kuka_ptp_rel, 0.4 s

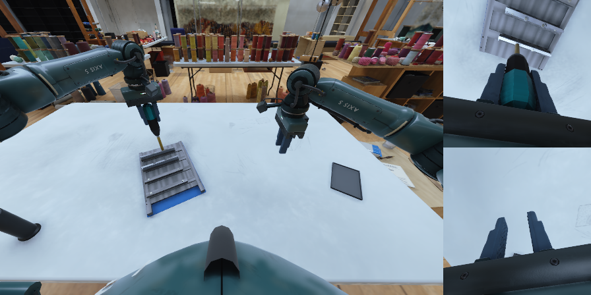R joints 82 41 -71 96 -95 105 -36, 481 -197 157, -1 -1 -100, 100 0 -1, 30. L joints 101 33 -95 62 -83 95 -118, 588 259 193, 1 1 -100, -54 84 0, 33. Torso joints 306. Base. Head 0 42. Camera 112 0 481, 74 0 -67, 0 -100 0

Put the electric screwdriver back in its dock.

R: PTP_REL {A1 0.00, A2 0.10, A3 0.03, A4 0.18, A5 0.03, A6 0.00, A7 0.08}
L: PTP_REL {A1 0.68, A2 -0.15, A3 0.22, A4 -0.29, A5 0.29, A6 0.87, A7 1.69}
L: GRIP(0.3)
